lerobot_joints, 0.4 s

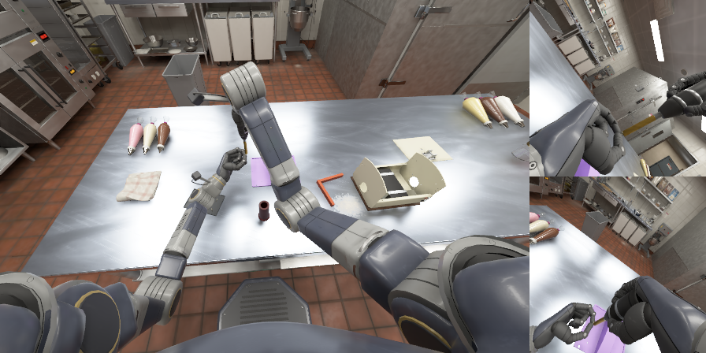R joints -27 58 -7 82 -14 -103 26, 571 34 309, 8 4 -100, 100 0 8, 26, tips 15 29 123, 23 68 125, 6 71 125, -10 43 56, -21 42 51. L joints 26 17 -40 66 136 -38 -29, 582 26 177, 18 -95 24, -98 -19 -3, 0, tips 18 -39 106, 19 -51 108, 7 -45 63, -10 -43 56, -22 -42 51. Torso joints 581. Base. Camera 108 -5 673, 59 -4 -80, -7 -100 0
{"right_j1.pos": -26.9, "right_j2.pos": 58.0, "right_j3.pos": -7.0, "right_j4.pos": 82.5, "right_j5.pos": -13.6, "right_j6.pos": -102.7, "right_j7.pos": 25.5, "right_grip.pos": 27, "right_thumb_x.pos": 15.1, "right_thumb_y.pos": 28.6, "right_thumb_z.pos": 123.4, "right_index_x.pos": 23.5, "right_index_y.pos": 68.2, "right_index_z.pos": 125.2, "right_middle_x.pos": 6.0, "right_middle_y.pos": 71.2, "right_middle_z.pos": 124.7, "right_ring_x.pos": -9.8, "right_ring_y.pos": 43.1, "right_ring_z.pos": 55.6, "right_little_x.pos": -21.5, "right_little_y.pos": 41.5, "right_little_z.pos": 51.0, "left_j1.pos": 26.1, "left_j2.pos": 16.7, "left_j3.pos": -39.6, "left_j4.pos": 65.9, "left_j5.pos": 136.3, "left_j6.pos": -38.5, "left_j7.pos": -28.7, "left_grip.pos": 0, "left_thumb_x.pos": 17.6, "left_thumb_y.pos": -39.5, "left_thumb_z.pos": 106.2, "left_index_x.pos": 19.1, "left_index_y.pos": -51.1, "left_index_z.pos": 108.1, "left_middle_x.pos": 6.7, "left_middle_y.pos": -44.6, "left_middle_z.pos": 63.1, "left_ring_x.pos": -10.3, "left_ring_y.pos": -42.9, "left_ring_z.pos": 55.7, "left_little_x.pos": -22.3, "left_little_y.pos": -42.1, "left_little_z.pos": 50.7, "t1.pos": 580.6, "forward.pos": 0.0, "left.pos": 0.0, "turn_left.pos": 0.0}

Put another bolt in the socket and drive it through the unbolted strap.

{"right_j1.pos": -26.9, "right_j2.pos": 57.8, "right_j3.pos": -7.0, "right_j4.pos": 82.5, "right_j5.pos": -13.6, "right_j6.pos": -102.6, "right_j7.pos": 25.5, "right_grip.pos": 12, "right_thumb_x.pos": 17.8, "right_thumb_y.pos": 57.5, "right_thumb_z.pos": 111.5, "right_index_x.pos": 21.0, "right_index_y.pos": 55.4, "right_index_z.pos": 121.1, "right_middle_x.pos": 6.1, "right_middle_y.pos": 54.1, "right_middle_z.pos": 118.5, "right_ring_x.pos": -10.8, "right_ring_y.pos": 42.7, "right_ring_z.pos": 56.0, "right_little_x.pos": -20.9, "right_little_y.pos": 40.8, "right_little_z.pos": 51.3, "left_j1.pos": 27.8, "left_j2.pos": 16.6, "left_j3.pos": -41.3, "left_j4.pos": 68.3, "left_j5.pos": 134.9, "left_j6.pos": -37.2, "left_j7.pos": -26.5, "left_grip.pos": 0, "left_thumb_x.pos": 20.1, "left_thumb_y.pos": -52.9, "left_thumb_z.pos": 97.9, "left_index_x.pos": 22.6, "left_index_y.pos": -38.0, "left_index_z.pos": 98.1, "left_middle_x.pos": 6.7, "left_middle_y.pos": -44.6, "left_middle_z.pos": 63.6, "left_ring_x.pos": -10.4, "left_ring_y.pos": -43.0, "left_ring_z.pos": 55.4, "left_little_x.pos": -21.9, "left_little_y.pos": -42.1, "left_little_z.pos": 50.7, "t1.pos": 580.8, "forward.pos": 0.0, "left.pos": 0.0, "turn_left.pos": 0.0}
